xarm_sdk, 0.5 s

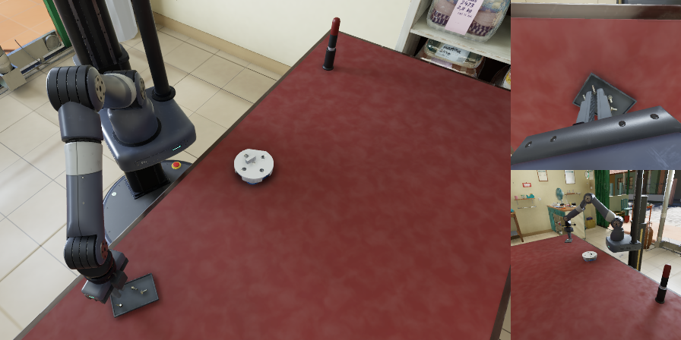R 555 -255 34, 0 1 -100, -64 76 0, 8. Base. Camera 1037 -154 966, -52 34 -78, 54 84 0
arm.set_servo_cartesian([555.2, -255.2, 34.0, 179.8, 0.2, -139.9])
arm.set_gripper_position(65)
base.move(0.0, 0.0, 0.0)

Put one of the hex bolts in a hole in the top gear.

arm.set_servo_cartesian([528.5, -181.4, 67.9, 174.7, 11.6, -132.9])
arm.set_gripper_position(0)
base.move(0.1, -0.1, 0.0)
